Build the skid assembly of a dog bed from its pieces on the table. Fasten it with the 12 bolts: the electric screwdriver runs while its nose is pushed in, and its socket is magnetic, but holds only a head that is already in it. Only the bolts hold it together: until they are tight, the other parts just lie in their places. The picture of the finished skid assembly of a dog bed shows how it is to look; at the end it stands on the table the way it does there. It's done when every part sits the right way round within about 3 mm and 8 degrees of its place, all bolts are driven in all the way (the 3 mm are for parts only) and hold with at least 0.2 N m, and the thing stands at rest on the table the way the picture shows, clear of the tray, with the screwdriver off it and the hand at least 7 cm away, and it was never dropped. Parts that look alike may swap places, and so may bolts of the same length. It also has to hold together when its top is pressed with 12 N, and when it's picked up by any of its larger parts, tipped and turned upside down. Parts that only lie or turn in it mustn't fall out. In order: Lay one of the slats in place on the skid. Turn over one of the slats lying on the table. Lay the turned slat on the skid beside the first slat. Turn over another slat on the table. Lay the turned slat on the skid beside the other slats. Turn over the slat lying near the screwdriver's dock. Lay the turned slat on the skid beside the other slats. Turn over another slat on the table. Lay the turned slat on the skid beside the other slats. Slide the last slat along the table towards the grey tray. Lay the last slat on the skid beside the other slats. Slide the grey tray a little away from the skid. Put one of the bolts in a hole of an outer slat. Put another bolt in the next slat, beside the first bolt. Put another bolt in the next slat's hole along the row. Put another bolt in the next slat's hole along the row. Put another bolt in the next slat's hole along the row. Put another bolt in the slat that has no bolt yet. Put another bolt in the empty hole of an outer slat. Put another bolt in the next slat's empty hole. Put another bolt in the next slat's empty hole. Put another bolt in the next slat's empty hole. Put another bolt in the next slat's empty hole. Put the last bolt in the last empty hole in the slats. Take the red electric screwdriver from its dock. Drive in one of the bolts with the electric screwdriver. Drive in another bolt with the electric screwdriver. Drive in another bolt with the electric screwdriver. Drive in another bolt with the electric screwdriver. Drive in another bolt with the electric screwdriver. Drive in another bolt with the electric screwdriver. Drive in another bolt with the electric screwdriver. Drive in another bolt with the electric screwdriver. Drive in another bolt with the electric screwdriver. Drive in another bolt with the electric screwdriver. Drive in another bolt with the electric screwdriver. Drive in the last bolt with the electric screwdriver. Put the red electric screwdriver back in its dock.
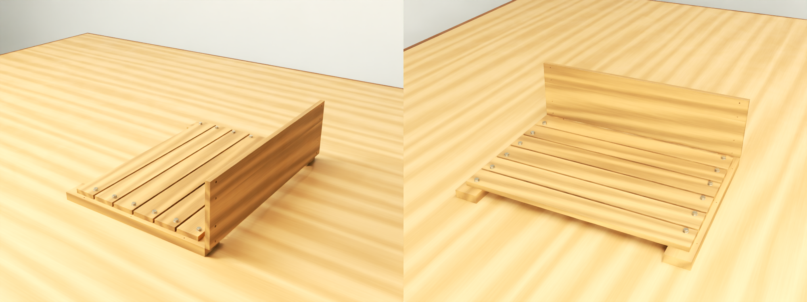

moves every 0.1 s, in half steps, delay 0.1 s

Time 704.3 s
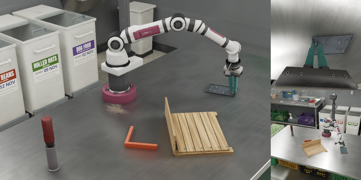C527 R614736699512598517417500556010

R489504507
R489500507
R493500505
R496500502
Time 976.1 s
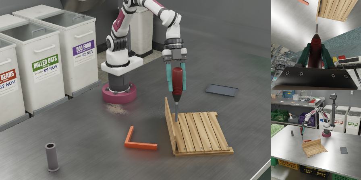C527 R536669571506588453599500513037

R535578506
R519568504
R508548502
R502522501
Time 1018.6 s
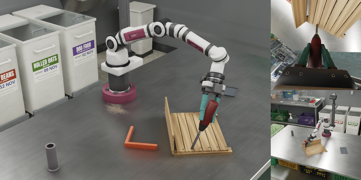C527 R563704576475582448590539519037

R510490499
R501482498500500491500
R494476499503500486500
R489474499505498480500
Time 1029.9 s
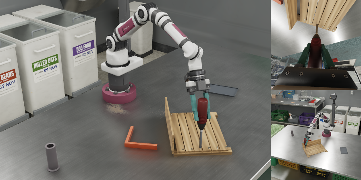C527 R558700573512588455597500525037

hold
R500510500
hold
hold
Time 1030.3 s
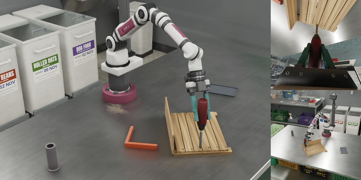C527 R558701573512588455597500525037

R500510500
hold
hold
R500508500
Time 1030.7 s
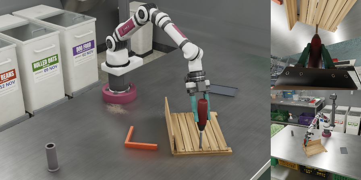C527 R558701574512588455597500525037

hold
hold
hold
hold
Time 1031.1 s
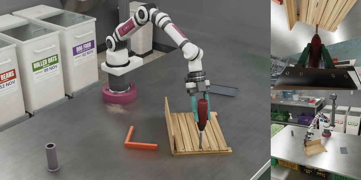C527 R558701574512588455597500525037

R500508500
hold
hold
hold
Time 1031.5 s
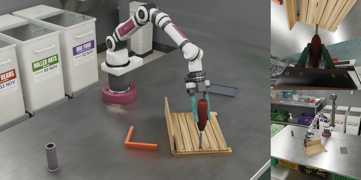C527 R558701574512588455597500525037

hold
R500508500
hold
hold
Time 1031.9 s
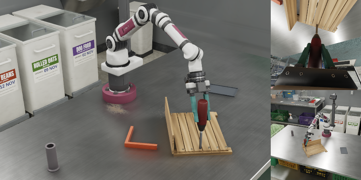C527 R558702574512588455597500525037

hold
hold
R500508500
hold
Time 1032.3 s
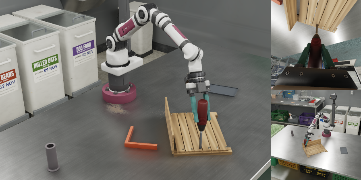C527 R558702574512588455597500525037

hold
hold
hold
R500508500
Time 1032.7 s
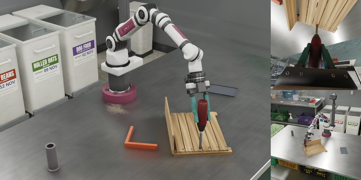C527 R558702574512588455597500525037

hold
hold
hold
hold
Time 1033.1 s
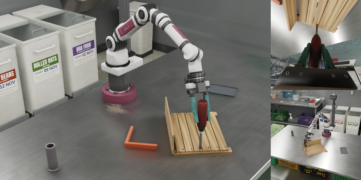C527 R558702574512588455597500525037

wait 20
R500506500
R500504500
R503502502499500502500
R509500505497500505500
R516502512492500509500
R523504516489498515500
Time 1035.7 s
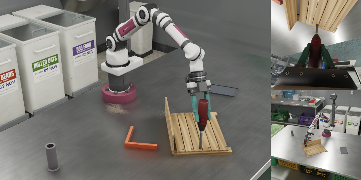C527 R559701574509588453597503525037

R529506519486498520500
R530508519485500522500
R530510519485500522500
R529510519486498520500
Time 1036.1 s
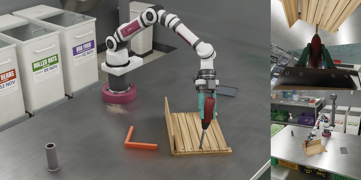C527 R564702577496583444595521524037

R526510519487498518500
R520510514490498513500
R516504509495500509500
R509494505
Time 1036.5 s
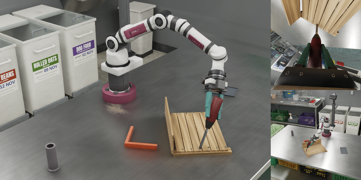C527 R569703581483574435590538521037

R503486502503498495500
R498478496506498490500
R495476493511498485500
R492474486514498480500
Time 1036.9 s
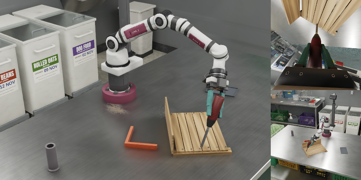C527 R570701581486576437591536522037

R490476481518498476500
R492482477519496474500
R495486476518496473500
R493494480516496477500
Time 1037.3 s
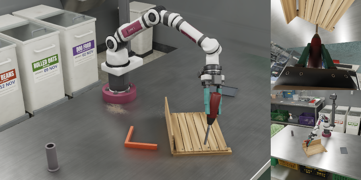C527 R569697578500585447595517527036

R493498484513496482500
R493500489509498489500
R495500493504500493500
R498498496
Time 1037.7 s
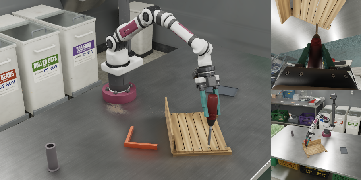C527 R567697574513588455595501530037

hold
hold
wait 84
R500500500
R498502499
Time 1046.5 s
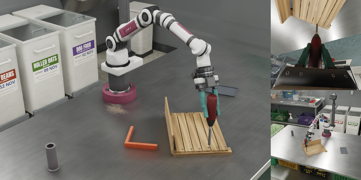C527 R567697574514588455595500530037

R498504499
R497504501
R497504501
R498504499
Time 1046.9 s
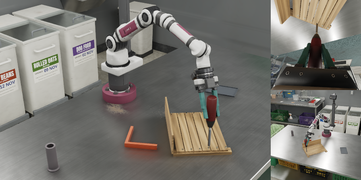C527 R567698574514588455595500530037

R500506500
R500506500
R500506500
R500506500
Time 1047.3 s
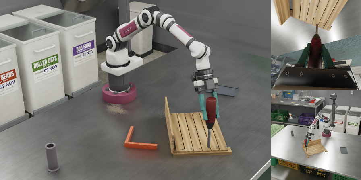C527 R567699573514588455595500530037

R499510502500498500500
R499514502
R499512502500500500500
R500512500
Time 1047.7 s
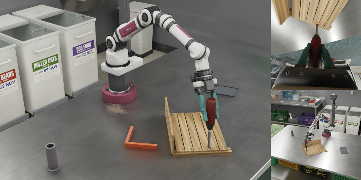C527 R567700573515588455595500530036

hold
R501508498
hold
hold
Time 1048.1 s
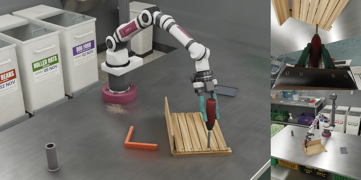C527 R567701574515588455595500530037

R500508500
hold
R501508498
R501508498
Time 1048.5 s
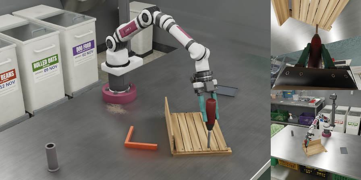C527 R566701574515588455595500530037

hold
hold
R501508498
hold
